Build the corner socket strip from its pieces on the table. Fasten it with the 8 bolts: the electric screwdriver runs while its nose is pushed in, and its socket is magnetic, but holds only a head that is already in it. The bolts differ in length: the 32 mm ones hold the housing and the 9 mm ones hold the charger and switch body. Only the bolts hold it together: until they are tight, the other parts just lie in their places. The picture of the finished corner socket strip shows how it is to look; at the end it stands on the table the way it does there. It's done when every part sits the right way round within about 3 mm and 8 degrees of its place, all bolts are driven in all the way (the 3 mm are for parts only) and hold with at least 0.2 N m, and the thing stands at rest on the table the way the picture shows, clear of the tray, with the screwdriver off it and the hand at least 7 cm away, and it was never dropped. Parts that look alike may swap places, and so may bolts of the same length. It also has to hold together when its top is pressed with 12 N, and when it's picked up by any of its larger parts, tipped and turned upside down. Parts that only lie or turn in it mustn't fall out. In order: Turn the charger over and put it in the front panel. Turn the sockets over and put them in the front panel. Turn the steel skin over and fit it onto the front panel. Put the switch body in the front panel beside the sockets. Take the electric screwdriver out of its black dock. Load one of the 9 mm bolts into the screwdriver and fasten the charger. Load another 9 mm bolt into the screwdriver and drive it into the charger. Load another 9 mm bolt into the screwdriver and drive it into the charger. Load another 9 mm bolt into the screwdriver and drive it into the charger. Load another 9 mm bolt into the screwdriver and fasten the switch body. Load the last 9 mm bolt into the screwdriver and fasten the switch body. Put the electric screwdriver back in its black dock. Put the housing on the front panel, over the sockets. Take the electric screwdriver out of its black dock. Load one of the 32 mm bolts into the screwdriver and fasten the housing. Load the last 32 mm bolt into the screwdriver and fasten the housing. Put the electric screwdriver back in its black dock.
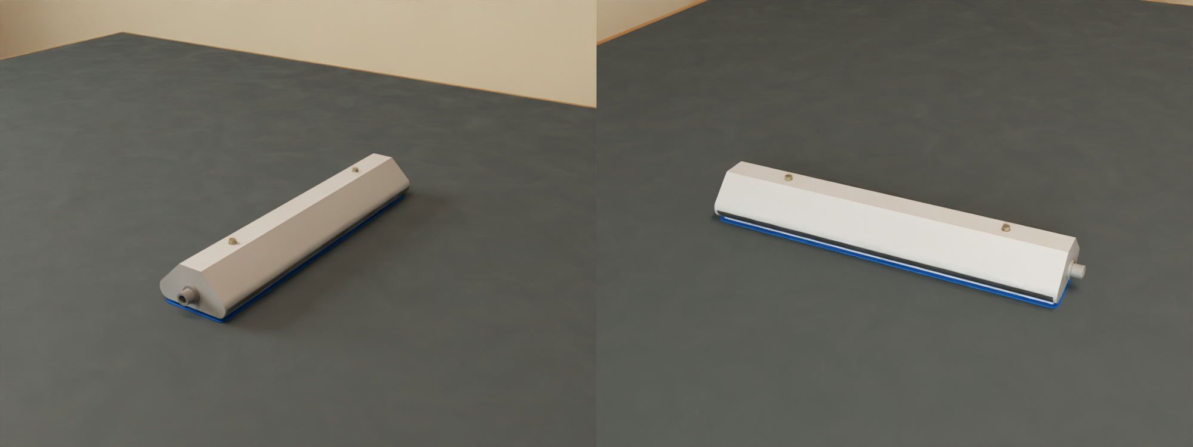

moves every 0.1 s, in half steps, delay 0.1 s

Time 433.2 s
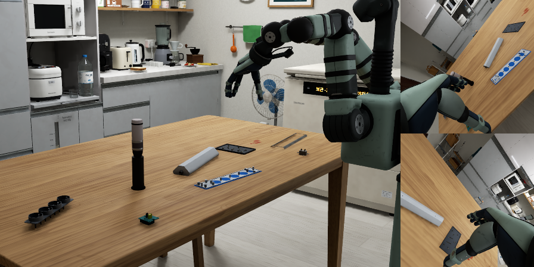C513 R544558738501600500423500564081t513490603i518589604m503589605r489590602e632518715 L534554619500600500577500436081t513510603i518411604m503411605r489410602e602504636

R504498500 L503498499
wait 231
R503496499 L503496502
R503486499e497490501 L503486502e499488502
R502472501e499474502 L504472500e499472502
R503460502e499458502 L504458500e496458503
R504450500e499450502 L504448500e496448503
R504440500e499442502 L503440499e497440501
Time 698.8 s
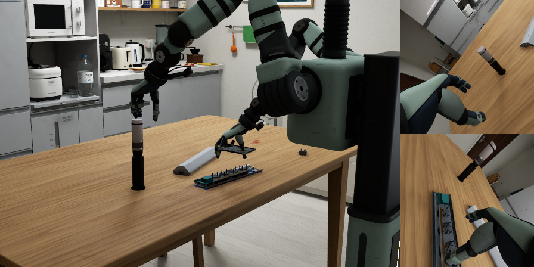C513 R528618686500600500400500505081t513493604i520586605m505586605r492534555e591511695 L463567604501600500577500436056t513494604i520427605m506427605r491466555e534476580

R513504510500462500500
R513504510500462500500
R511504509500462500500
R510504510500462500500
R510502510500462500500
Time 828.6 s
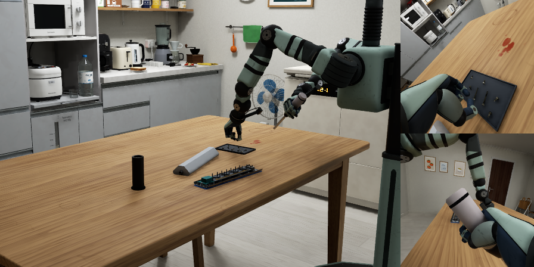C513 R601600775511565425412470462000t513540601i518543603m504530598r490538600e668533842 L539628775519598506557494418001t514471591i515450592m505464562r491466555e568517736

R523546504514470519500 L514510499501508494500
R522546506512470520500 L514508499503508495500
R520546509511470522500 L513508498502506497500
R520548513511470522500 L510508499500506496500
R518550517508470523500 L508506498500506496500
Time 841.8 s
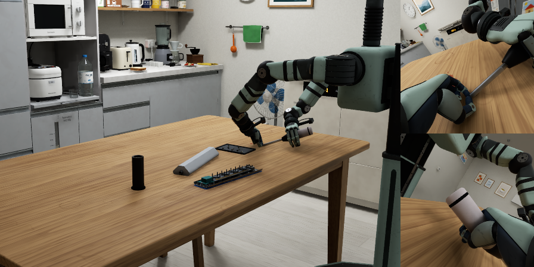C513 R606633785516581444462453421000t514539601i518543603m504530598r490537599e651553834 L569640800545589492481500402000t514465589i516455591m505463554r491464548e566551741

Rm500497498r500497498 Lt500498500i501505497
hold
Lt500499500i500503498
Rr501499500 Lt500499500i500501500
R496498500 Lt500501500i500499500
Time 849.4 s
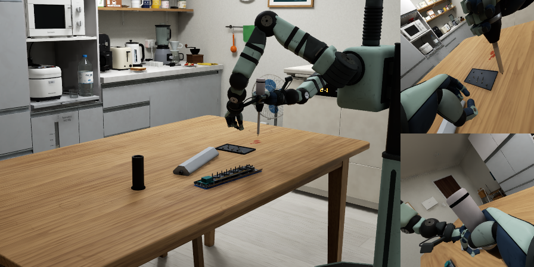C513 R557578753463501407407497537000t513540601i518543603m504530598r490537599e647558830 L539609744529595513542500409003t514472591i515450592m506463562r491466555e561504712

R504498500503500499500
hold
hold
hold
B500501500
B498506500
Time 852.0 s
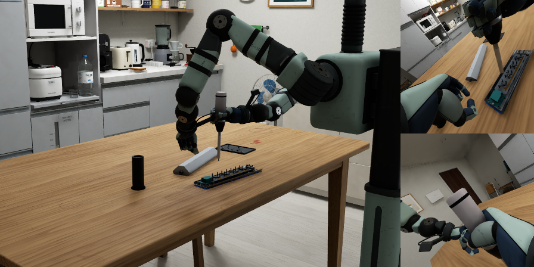C513 R513579662463502407407496537000t513540601i518543603m504530598r490537599e602558739 L496609654529595513542500409003t514472591i515450592m506463562r491466555e516504621

B496516500
hold
hold
hold
hold
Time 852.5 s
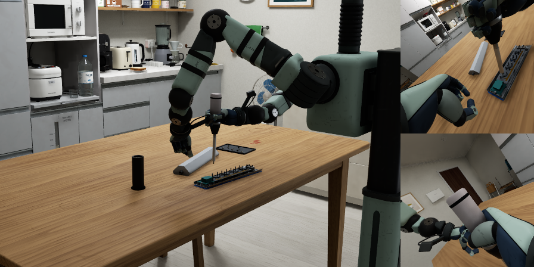C513 R509579654463502407407496537000t513540601i518543603m504530598r490538600e599558732 L492609646529595513542500409003t514472591i515450592m506463562r491466555e513504614

hold
hold
hold
Rr501498499
hold
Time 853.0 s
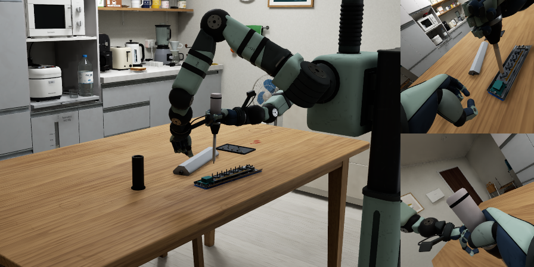C513 R509579654463502407407496537000t513540601i518543603m504530598r490538600e599558732 L491609646529595513542500409003t514472591i515450592m506463562r491466555e513504614

hold
hold
hold
Rr500498499
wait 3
R503500499 L503502499
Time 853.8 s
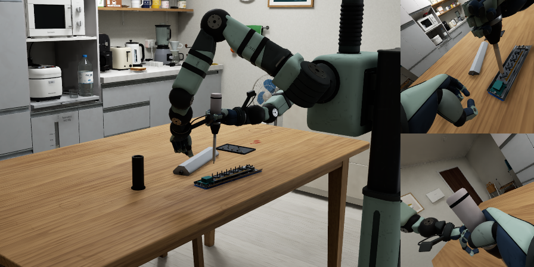C513 R509579654463502407407496537000t513540601i518543603m504530598r490537599e599558732 L492609646529595513542500409003t514472591i515450592m506463562r491466555e513504614

R503514502 L502514501
R503528504 L502526501
R501538503 L503534502
R501540503 L503536502
R503536499 L503532502
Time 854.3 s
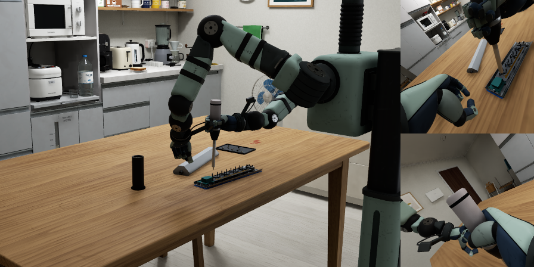C513 R509584655463502407407496537000t513540601i518543603m504530598r490537599e599562731 L491614646529595513542500409003t514472591i515450592m506463562r491466555e511509614

R504524500 L502522501
R504512500 L502510501
hold
hold
hold
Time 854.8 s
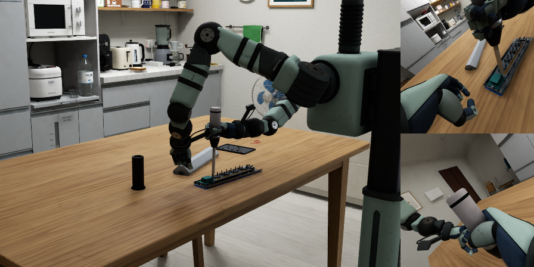C513 R509590655463502407407496537000t513540601i518543603m504530598r490537599e599566730 L491619647529595513542500409003t514472591i515450592m506463562r491466555e509513615

hold
hold
hold
hold
hold
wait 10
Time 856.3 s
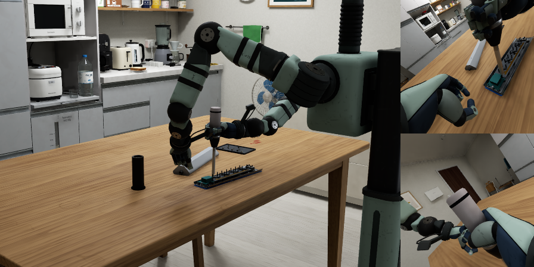C513 R509590655463502407407496537000t513540601i518543603m504530598r490537599e599566730 L491619647529595513542500409003t514472591i515450592m506463562r491466555e509513615

hold
hold
hold
hold
Rm500498498
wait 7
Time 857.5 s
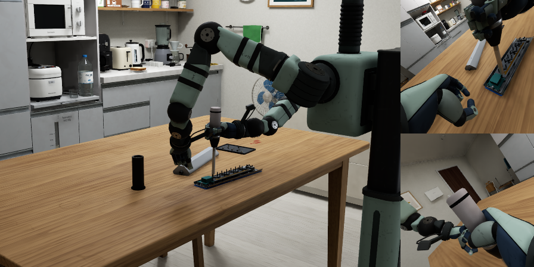C513 R509590655463502407407496537000t513540600i518543603m504530598r490537599e599566730 L491619647529595513542500409003t514472591i515450592m506463562r491466555e509513615

hold
hold
hold
hold
hold
hold
hold
hold
hold
Rt509524486
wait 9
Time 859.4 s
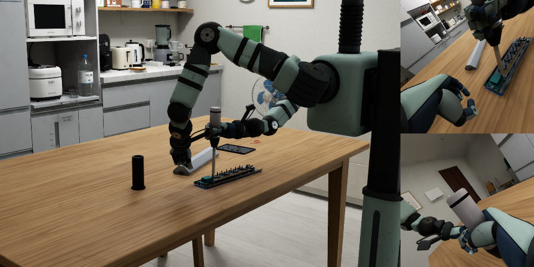C513 R509590655463502407407496537000t513540600i518543603m504530598r490537599e599566730 L491619647529595513542500409003t514472591i515450592m506463562r491466555e509513615

hold
hold
hold
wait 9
Rt508524486
hold
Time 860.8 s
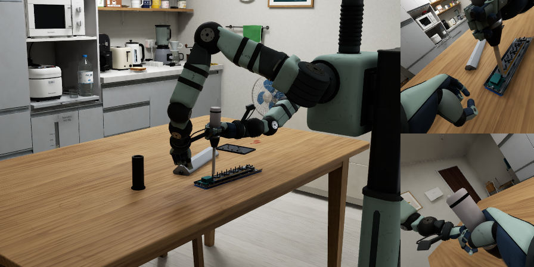C513 R509590655463502407407496537000t513540600i518543603m504530598r490537599e599566730 L491619647529595513542500409003t514472591i515450592m506463562r491466555e509513615

hold
hold
hold
Rm500498499
hold
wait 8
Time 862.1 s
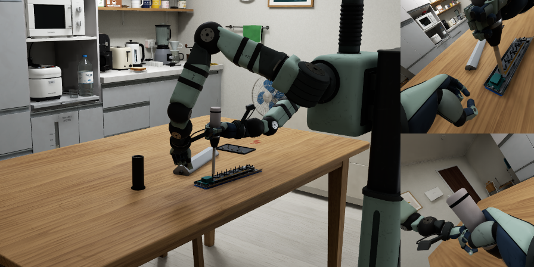C513 R509590655463502407407496537000t513540600i518543603m504530598r490537599e599566730 L491619647529595513542500409003t514472591i515450592m506463562r491466555e509513615

hold
hold
hold
hold
hold
hold
hold
hold
hold
hold
Rm500497498
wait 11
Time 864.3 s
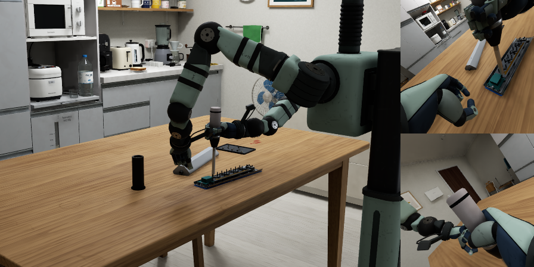C513 R509590655463502407407496537000t513540600i518543603m504530598r490537599e599566730 L491619647529595513542500409003t514472591i515450592m506463562r491466555e509513615

hold
Rr500499500
hold
hold
hold
Rr501498499
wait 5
Rr500498498
hold
Rr500498499
Rr500500501
hold
Rr500499500
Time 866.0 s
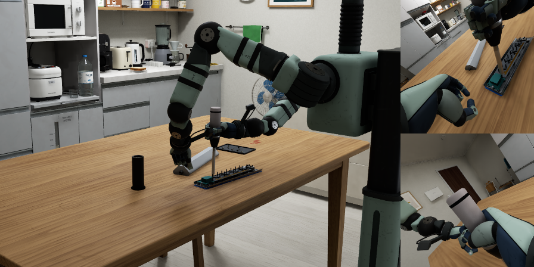C513 R509590655463502407407496537000t513540600i518543603m504530598r490538599e599566730 L491619647529595513542500409003t514472591i515450592m506463562r491466555e509513615

Rr500498499
hold
hold
hold
hold
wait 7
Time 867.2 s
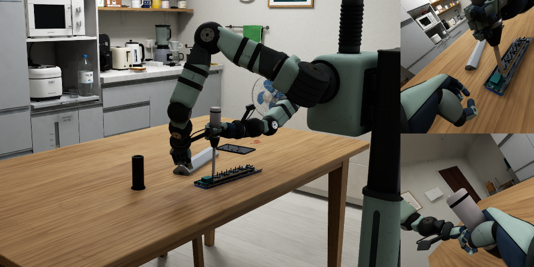C513 R509590655463502407407496537000t513540600i518543603m504530598r490538599e599566730 L491619647529595513542500409003t514472591i515450592m506463562r491466555e509513615

hold
hold
hold
hold
hold
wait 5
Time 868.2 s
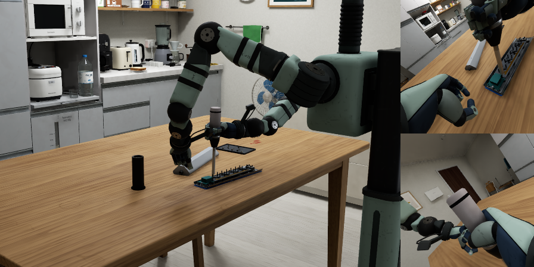C513 R509590655463502407407496537000t513540600i518543603m504530598r490538599e599566730 L491619647529595513542500409003t514472591i515450592m506463562r491466555e509513615

hold
hold
hold
hold
hold
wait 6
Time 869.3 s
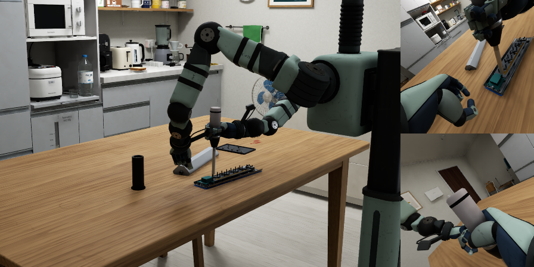C513 R509590655463502407407496537000t513540600i518543603m504530598r490538599e599566730 L491619647529595513542500409003t514472591i515450592m506463562r491466555e509513615

hold
hold
Rm500498498
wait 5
Rr501498499
hold
hold
hold
hold
R504498497
R504500497
R504504497
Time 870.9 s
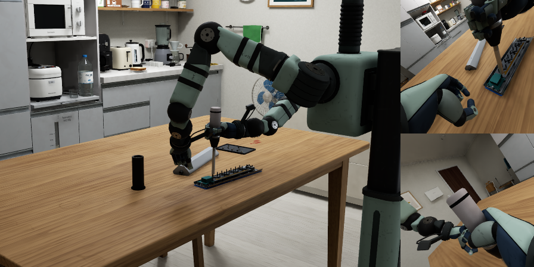C513 R509590655463502407407496537000t513540600i518543603m504530598r491538599e599566730 L491619647529595513542500409003t514472591i515450592m506463562r491466555e509513615

R504506497
R504508497
R503508499
R502508501
R502508501m500498499
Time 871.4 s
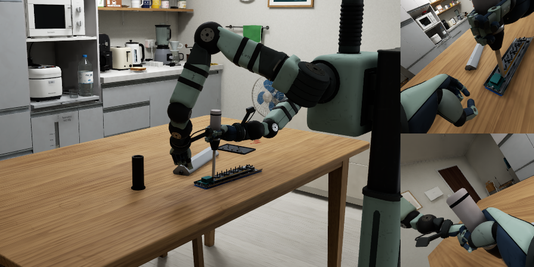C513 R509592654463502407407496537000t513540600i518543603m504530598r491538599e598567729 L491619647529595513542500409003t514472591i515450592m506463562r491466555e509513615

R503508499
R504506500
R504502500
hold
R503498499
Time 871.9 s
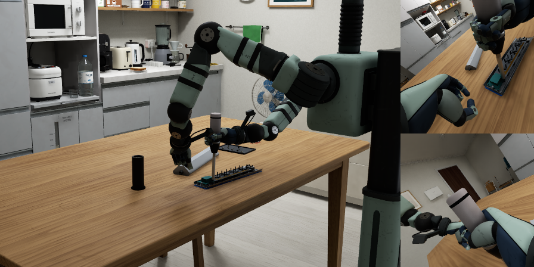C513 R509595654463502407407496537000t513540600i518543603m504531598r491538599e598569728 L491619647529595513542500409003t514472591i515450592m506463562r491466555e509513615

hold
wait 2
Re476470493
hold
R502498501
R504502500
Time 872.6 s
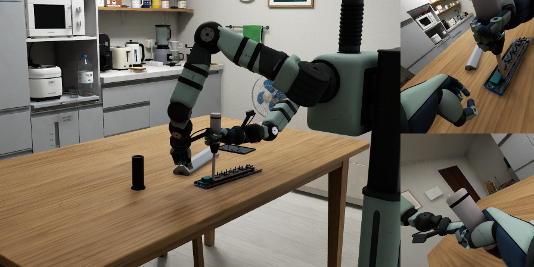C513 R509595654463501407407496537000t513540600i518543603m504530598r491537599e595565727 L491619647528595513542500409003t514472591i515450592m506463562r491466555e509513615

R504500500
R504500500
R503500499
hold
hold
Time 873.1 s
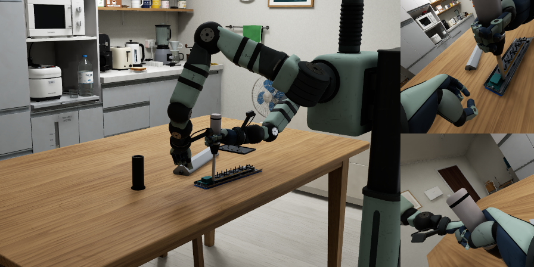C513 R509596654463502407407496537000t513540600i518543603m504530598r491538599e595566727 L491619647529595513542500409003t514472591i515450592m506463562r491466555e509513615

Rm500497498
hold
hold
Re489488496
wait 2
R503500499
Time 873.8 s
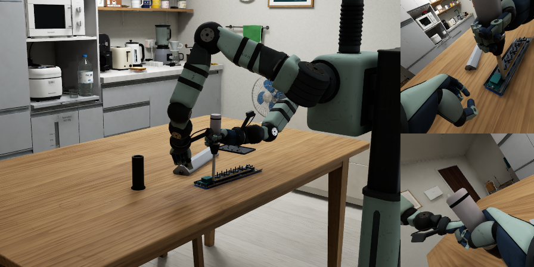C513 R509596654463502407407496537000t513540600i518543603m504530598r491537599e594564727 L491619647529595513542500409003t514472591i515450592m506463562r491466555e509513615

hold
hold
R503498502
hold
hold
R503498499
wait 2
Re488490493
hold
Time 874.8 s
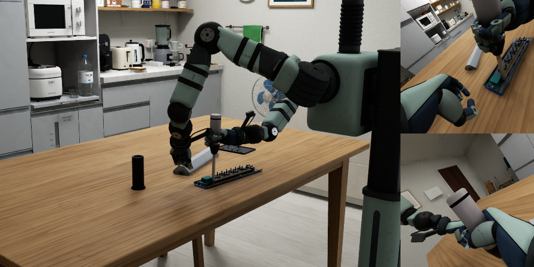C513 R509596654463502407407496537000t513540600i518543603m504530598r491537599e594564727 L491619647529595513542500409003t514472591i515450592m506463562r491466555e509513615

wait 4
Rr500499500
hold
hold
Rr500498499
hold
hold
hold
Rr500499500
hold
hold
Rr501498499
hold
hold
hold
R503500499
R503502499
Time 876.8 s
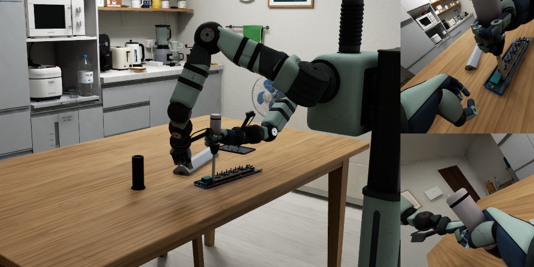C513 R509596654463502407407496537000t513540600i518543603m504530598r490538600e593562726 L491619647529595513542500409003t514472591i515450592m506463562r491466555e508513615

R503504499
R503506502r500498499
R503506502
hold
R503506499
hold
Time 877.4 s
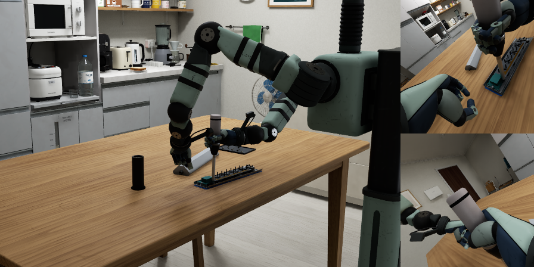C513 R509597654463502407407496537000t513540600i518543603m504530598r490538599e593563726 L491619647528595513542500409003t514472591i515450592m506463562r491466555e508513615

R503506499
R504506500
R504506500
hold
hold
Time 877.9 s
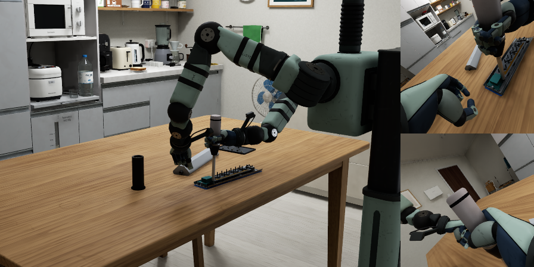C513 R509597654463502407407496537000t513540601i518543603m504530598r490537599e593563726 L491619647528595513542500409003t514472591i515450592m506463562r491466555e508513615

R503508499
hold
R504506500
hold
R503506502
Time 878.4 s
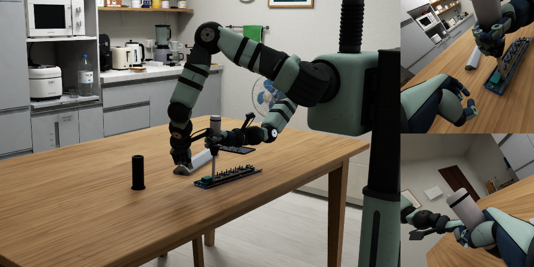C513 R509597654463502407407496537000t513540601i518543603m504530598r490537599e593563725 L491619647528595513542500409003t514472591i515450592m506463562r491466555e508513615

hold
hold
hold
R504508500
hold
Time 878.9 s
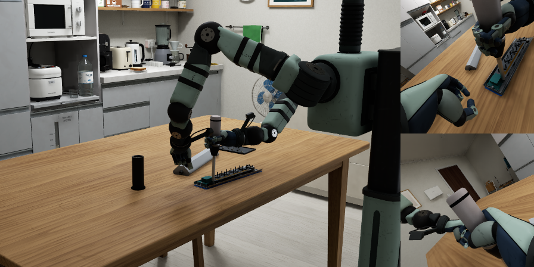C513 R509597654463502407407496537000t513540600i518543603m504530598r490537599e593563725 L491619647528595513542500409003t514472591i515450592m506463562r491466555e508513615

hold
hold
hold
hold
hold
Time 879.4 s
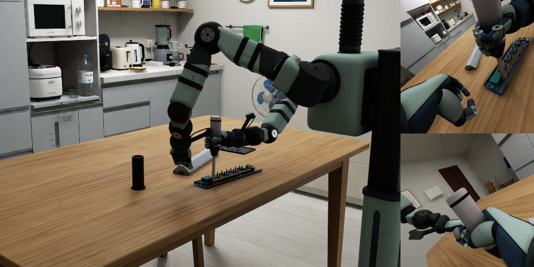C513 R509598654463502407407496537000t513540600i518543603m504530598r490538599e593564725 L491619647528595513542500409003t514472591i515450592m506463562r491466555e508513615

R502508501
hold
R504506500
R504506500
hold
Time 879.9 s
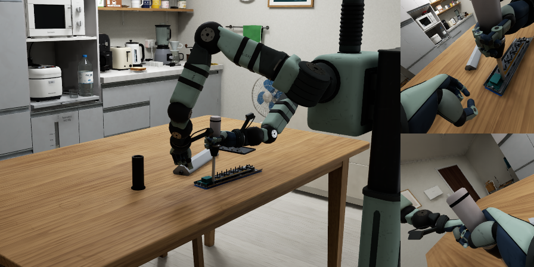C513 R509598654463502407407496537000t513540601i518543603m504530598r490537599e593564725 L491619647528595513542500409003t514472591i515450592m506463562r491466555e508513615

hold
hold
R503508502
hold
hold
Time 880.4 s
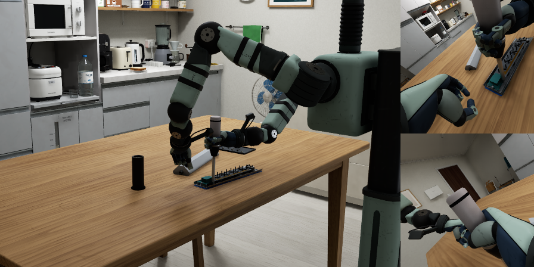C513 R509598654463502407407496536000t513540600i518543603m504530598r490538599e593564725 L491619647528595513542500409003t514472591i515450592m506463562r491466555e508513615

hold
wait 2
Re460468473
R504504500
R504500500
R504498500
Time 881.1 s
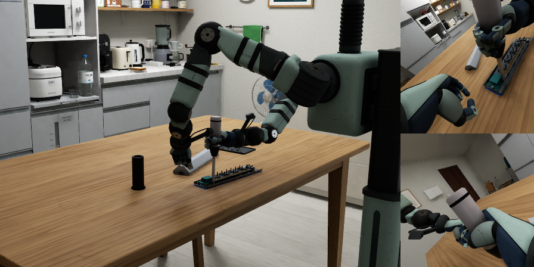C513 R509598654463503407407496537000t513540600i518543603m504530598r490538599e593564725 L491619647528595513542500409003t514472591i515450592m506463562r491466555e508513615

R503494502
R503492499
R504490497
R504486497
R504484500
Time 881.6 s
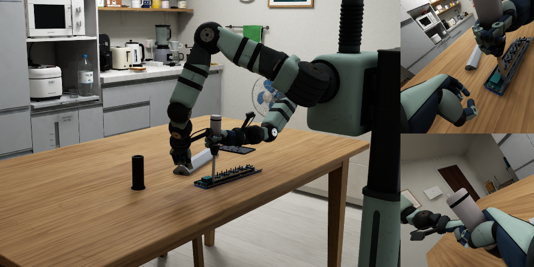C513 R509597654463503407407497537000t513540600i518543603m504530598r490538599e593563726 L491619647529595513542500409003t514472591i515450592m506463562r491466555e509513615

R504486500
hold
hold
hold
hold
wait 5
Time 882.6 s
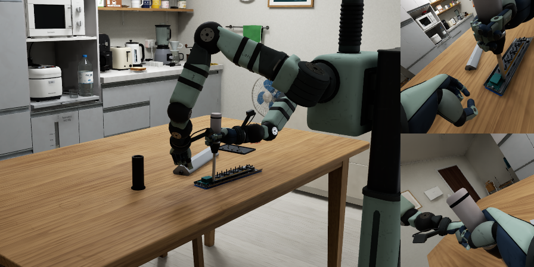C513 R509595654463502407407496537000t513540600i518543603m504530598r490537599e593562726 L491619647529595513542500409003t514472591i515450592m506463562r491466555e509513615

hold
hold
hold
hold
hold
hold
hold
hold
hold
hold
hold
hold
hold
hold
hold
hold
hold
hold
hold
hold
hold
hold
hold
Rm500498498
hold
hold
hold
Rm500498499
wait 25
Rr501497499
hold
hold
hold
hold
hold
hold
hold
hold
hold
hold
hold
hold
hold
R503486499
R504466500
R503452502
R503452502
R503462499
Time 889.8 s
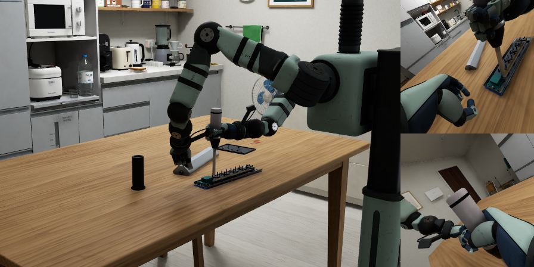C513 R509591654463501407407496537000t513540600i518543603m504530598r491537599e593558728 L491619647529595513542500409003t514472591i515450592m506463562r491466555e509513615

R503480499
hold
hold
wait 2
B500497500
B500489500
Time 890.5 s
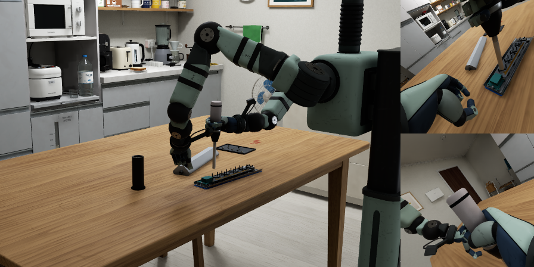C513 R509585654463502407407496537000t513540600i518543603m504530598r491537599e593554729 L491619647529595513542500409003t514472591i515450592m506463562r491466555e509513615

B499478500
B498468500
B498458500
B498450500
B498443500
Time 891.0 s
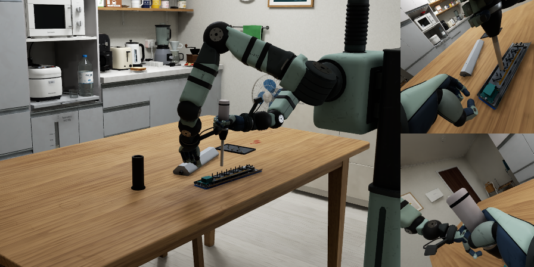C513 R516585662463502407407497537000t513540600i518543603m504530598r491537599e602554739 L498619654529595513542500409003t514472591i515450592m506463562r491466555e518513625

B497438499
B497434499
B497432500
B497431500
B497431500
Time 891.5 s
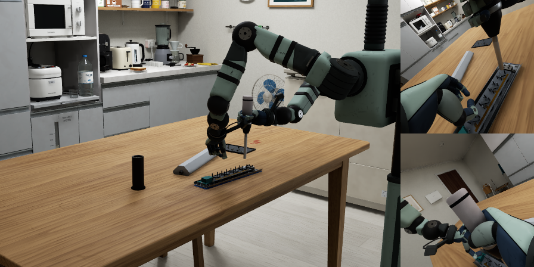C513 R541585688463502407407496537000t513540600i518543603m504530598r491537599e625554763 L523619681529595513542500409003t514472591i515450592m506463562r491466555e540513649

B497434499
B497438500
B498444500
B498451500
B498459499
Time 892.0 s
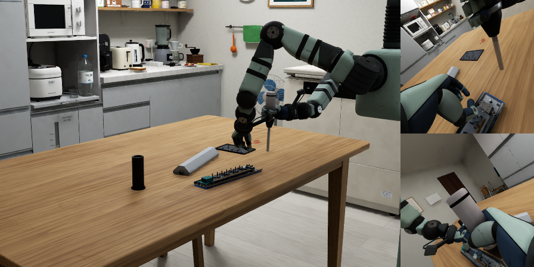C513 R564585714463501407407496537000t513540600i518543603m504530598r491537599e648554788 L546619706528595513542500409003t514472591i515450592m506463562r491466555e563513674

Rr500498499 B499468500
B499478500
B499489500
Rr500499499
hold
